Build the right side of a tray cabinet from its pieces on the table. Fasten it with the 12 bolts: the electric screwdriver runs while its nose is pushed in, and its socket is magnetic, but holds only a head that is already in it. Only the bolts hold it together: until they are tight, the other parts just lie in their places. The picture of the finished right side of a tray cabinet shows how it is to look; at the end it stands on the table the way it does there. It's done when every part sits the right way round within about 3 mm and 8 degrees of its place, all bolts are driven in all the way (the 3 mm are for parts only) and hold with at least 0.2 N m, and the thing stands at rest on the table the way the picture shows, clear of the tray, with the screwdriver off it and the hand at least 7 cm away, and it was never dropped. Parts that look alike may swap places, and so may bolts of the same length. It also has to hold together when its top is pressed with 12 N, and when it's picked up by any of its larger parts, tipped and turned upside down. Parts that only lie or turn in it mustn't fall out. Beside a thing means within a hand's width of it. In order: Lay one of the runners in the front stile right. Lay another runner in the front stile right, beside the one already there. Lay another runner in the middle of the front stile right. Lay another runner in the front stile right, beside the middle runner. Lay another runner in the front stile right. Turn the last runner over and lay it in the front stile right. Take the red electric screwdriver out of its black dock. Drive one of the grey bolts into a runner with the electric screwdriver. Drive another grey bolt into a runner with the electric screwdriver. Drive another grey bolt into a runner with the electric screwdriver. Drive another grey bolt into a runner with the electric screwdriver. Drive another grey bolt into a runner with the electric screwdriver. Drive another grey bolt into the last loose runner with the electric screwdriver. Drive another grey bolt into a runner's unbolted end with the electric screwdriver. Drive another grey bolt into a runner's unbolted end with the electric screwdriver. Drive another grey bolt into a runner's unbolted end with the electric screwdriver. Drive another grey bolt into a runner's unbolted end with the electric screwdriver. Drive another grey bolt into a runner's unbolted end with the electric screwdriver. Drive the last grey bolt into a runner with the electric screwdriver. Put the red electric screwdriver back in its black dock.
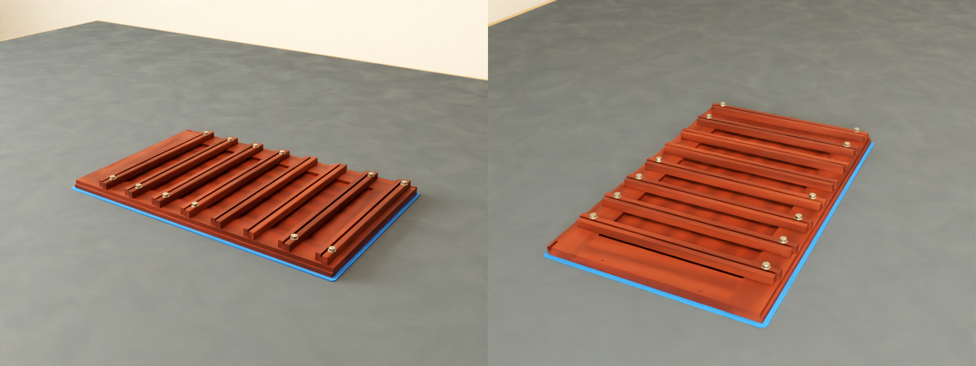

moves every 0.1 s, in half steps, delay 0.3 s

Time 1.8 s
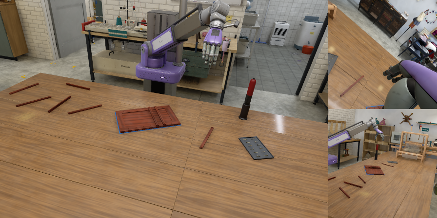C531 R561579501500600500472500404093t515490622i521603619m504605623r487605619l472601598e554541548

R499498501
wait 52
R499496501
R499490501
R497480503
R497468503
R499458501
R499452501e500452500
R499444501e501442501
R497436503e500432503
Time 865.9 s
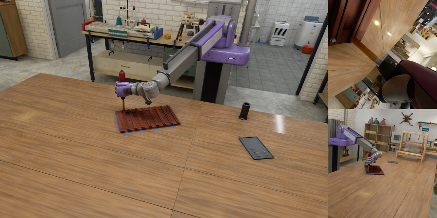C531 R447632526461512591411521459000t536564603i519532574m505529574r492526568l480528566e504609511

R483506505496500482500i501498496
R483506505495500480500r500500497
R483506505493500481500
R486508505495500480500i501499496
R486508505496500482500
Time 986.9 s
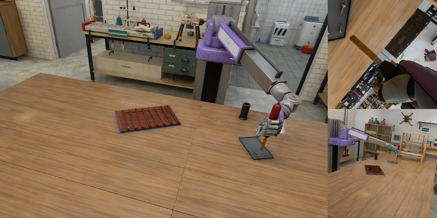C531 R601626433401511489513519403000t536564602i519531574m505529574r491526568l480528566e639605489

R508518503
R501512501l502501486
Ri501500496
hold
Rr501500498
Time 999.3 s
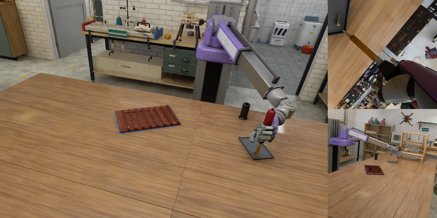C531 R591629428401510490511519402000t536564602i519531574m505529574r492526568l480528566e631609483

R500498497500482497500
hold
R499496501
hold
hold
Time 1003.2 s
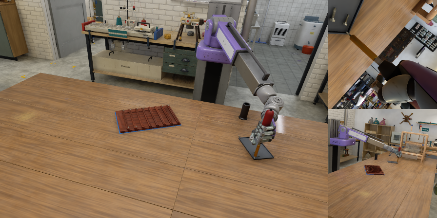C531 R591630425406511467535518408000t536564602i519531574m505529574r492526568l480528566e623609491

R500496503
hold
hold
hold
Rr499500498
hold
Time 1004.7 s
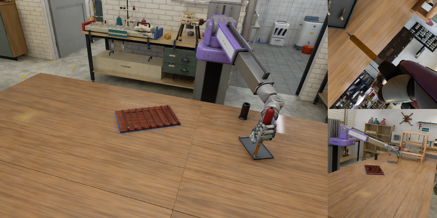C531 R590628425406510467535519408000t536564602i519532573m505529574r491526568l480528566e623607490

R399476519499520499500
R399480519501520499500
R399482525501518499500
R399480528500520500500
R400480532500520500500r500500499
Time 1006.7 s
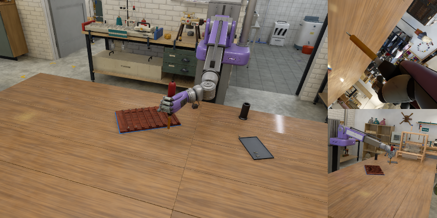C531 R496618463405509531471519406000t536564603i519531574m505529574r492526568l480528566e559598496

R422510567500520500500
R437514561499518499500i501499497
R457518544499512499500
R475520526499508499500
R490518513
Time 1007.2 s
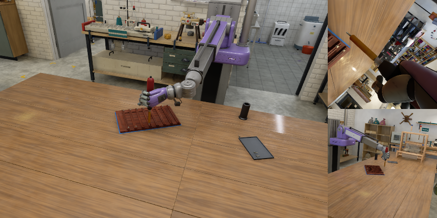C531 R474621481413509549454519413000t536564603i519531574m505529574r492526568l480528566e539601503

R499512504
R501506501
Rr500500498
hold
hold
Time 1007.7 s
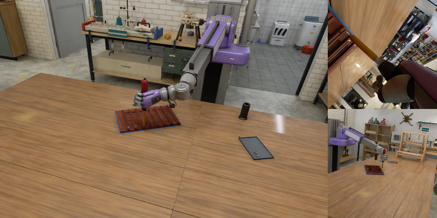C531 R470626484415509552451519415000t536564603i519531574m505529574r492526568l480528566e536605504

hold
Ri500500496
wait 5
R500498503i501499497r499500498
R497498506
R496500510
R497500511
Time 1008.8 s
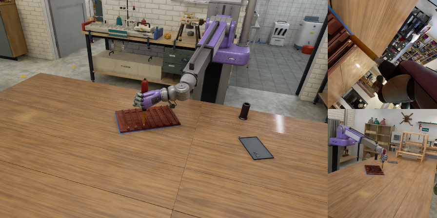C531 R471626484415509552451519415000t536564603i519532573m505529574r492526568l480528566e536605504

R498502510
R498500507
hold
Rr500500499
hold
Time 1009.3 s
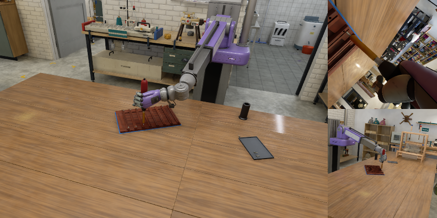C531 R470626486415509551451519415000t536564603i519532573m505529574r491526568l480528566e536606506

hold
hold
Ri502498497
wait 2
Rr500500498
R501498504
R501500504
Ri501499496
hold
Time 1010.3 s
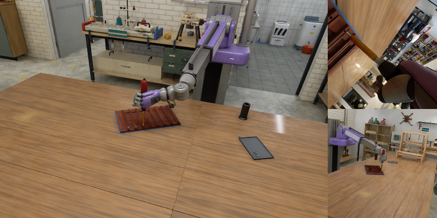C531 R470626486415509552451519415000t536564603i519531574m505529574r491526568l480528566e536606506

hold
R500500503
hold
Ri500499496r501499499
hold
hold
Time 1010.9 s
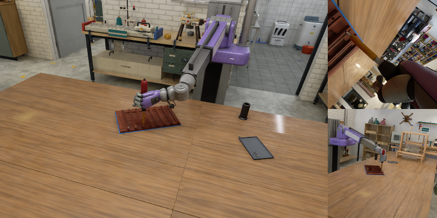C531 R470627486415509552451519415000t536564603i519531574m505529574r492526568l480528566e536607506

Rr500500498
hold
hold
hold
Rr499500499
R501498501i501499497
hold
hold
R500498503
R500500503
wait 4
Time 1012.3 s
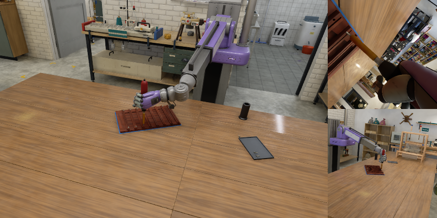C531 R470628486415509551451518415000t536564603i519531574m505529574r492526568l480528566e536607506

Rr500501498
Ri502499497
hold
hold
hold
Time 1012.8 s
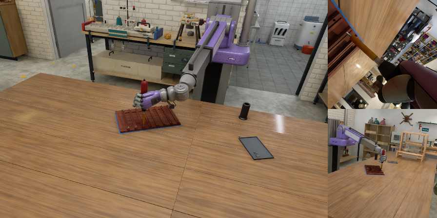C531 R470628486415510551451518415000t536564603i519531574m505529574r492526568l480528566e536607506

hold
Rr500500498
Ri501499496
hold
hold
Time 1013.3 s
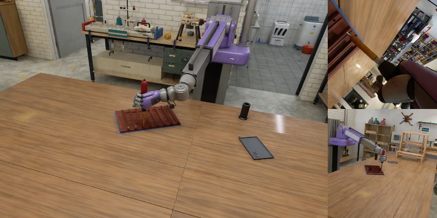C531 R470628486415510551451519415000t536564603i519531574m505529574r492526568l480528566e536607506

hold
Rr500499498
hold
Ri500499496
hold
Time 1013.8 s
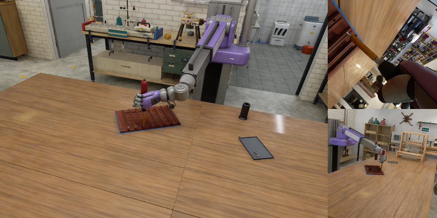C531 R470628486415510551451519415000t536564603i519531574m505529574r492526568l480528566e536607506

Rr500500499
hold
R499500501
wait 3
R501498501
Ri501499496
hold
R500500503l502501486
hold
hold
Ri502499497
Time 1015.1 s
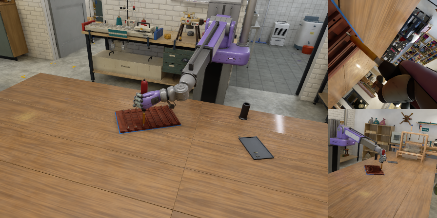C531 R470628487415510551451518415000t536564603i519531574m505529574r492526568l480528566e536607506

hold
hold
hold
R500498500
R500496500
R501492501i501499496
R501488501
R501488501500500503500
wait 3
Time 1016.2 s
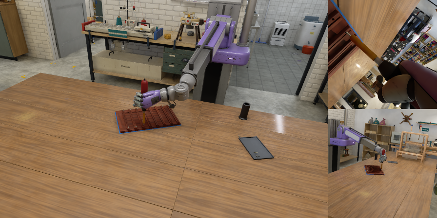C531 R470627486415509551451519415000t536564603i519531574m505529574r492526568l480528566e536606506

hold
hold
Ri500499496r499501498
hold
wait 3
Rr500500498
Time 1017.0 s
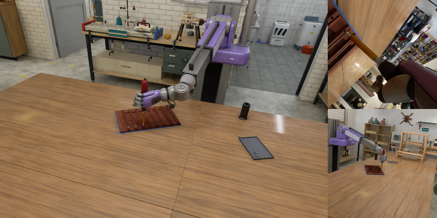C531 R470626486415508552450518415000t536564603i519532573m505529574r491526568l480528566e536606506

R501498501
R500500503
Rr500499498
Ri501499496
hold
R501498501
R501500501r500500499
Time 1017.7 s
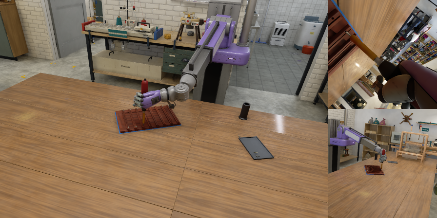C531 R470627486415508552450518415000t536564603i519532573m505529574r491526568l480528566e536607506

hold
hold
Ri502499497
R499498501
R499500501
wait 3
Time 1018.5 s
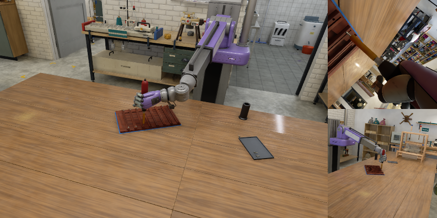C531 R470627486415508552450518415000t536564603i519532574m505529574r492526568l480528566e536607506

R501498501i501499496
R501500501
hold
R500498503
hold
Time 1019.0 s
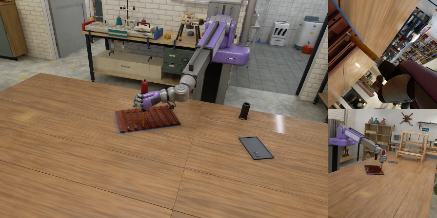C531 R470628486415508552450518415000t536564603i519531574m505529574r492526568l480528566e536608506

R500498503
Ri500499496
hold
R500498503
R500500503
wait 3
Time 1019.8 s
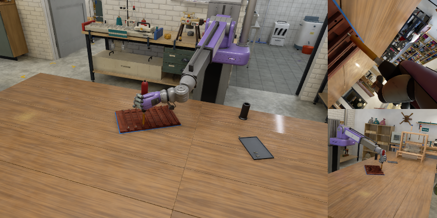C531 R470629486415508552450518415000t536564603i519532573m505529574r492526568l480528566e536608506

R501498501
hold
Ri501499497
R500498503
hold
R499500501r501500498
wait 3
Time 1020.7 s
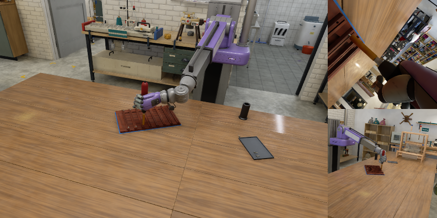C531 R470629486415508552450518415000t536564603i519532573m505529574r492526568l480528566e536609506

R501498501
Ri502499497r499500498
hold
R500498503
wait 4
Ri501499496
hold
hold
hold
R501500501
R500502503i500499496
hold
R499504501r500499499
hold
hold
R500504503
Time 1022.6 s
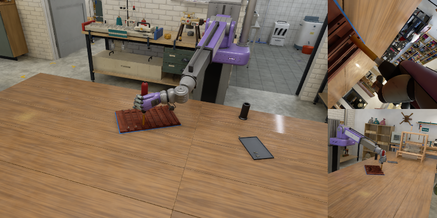C531 R470630486415509551451518415000t536564603i519532573m505529574r492526568l480528566e536609506

Rr500500498
hold
hold
R499504501i501498496
hold
hold
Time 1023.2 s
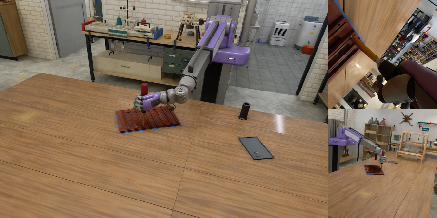C531 R470630487415509551451518415000t536564603i519532573m505529574r492526568l480528566e536609506

R500504500r500501498
hold
R500506503i502499496
R500504503
hold
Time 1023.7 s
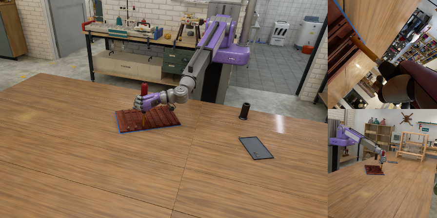C531 R470631486415509551451518415000t536564603i519531574m505529574r492526568l480528566e536610506

R500504500
R499506501
hold
hold
Rr500500499
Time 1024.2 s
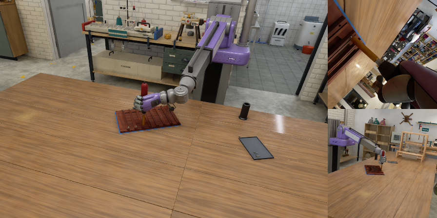C531 R470631486415510551451518415000t536564603i519531574m505529574r492526568l480528566e536610506

hold
Ri501500496
hold
Rr500499498
hold
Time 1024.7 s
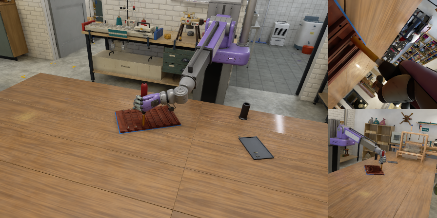C531 R470631487415510551451518415000t536564603i519531574m505529574r492526568l480528566e535610506

hold
hold
R501506501
hold
hold
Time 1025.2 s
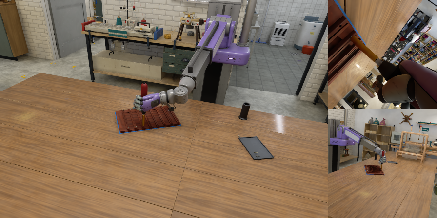C531 R470631487415510551451518415000t536564603i519532573m505529574r492526568l480528566e535610506

R499504501
hold
Ri500499496r501500498
R499506501
hold
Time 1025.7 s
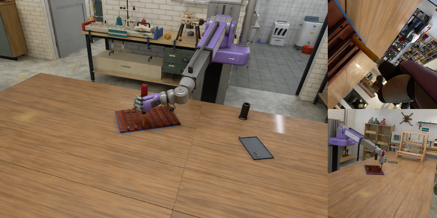C531 R470631487415510551451518415000t536564603i519532574m505529574r492526568l480528566e536610506

hold
Rr500501499
R501504501501500501500
R501506501i501498497
hold
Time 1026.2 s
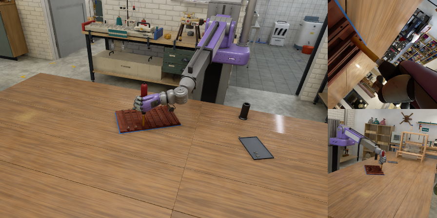C531 R470632486415510551451518415000t535564603i519532573m505529574r492526568l480528566e535611506

Rr499500498
hold
R499506501
Ri502499496
hold
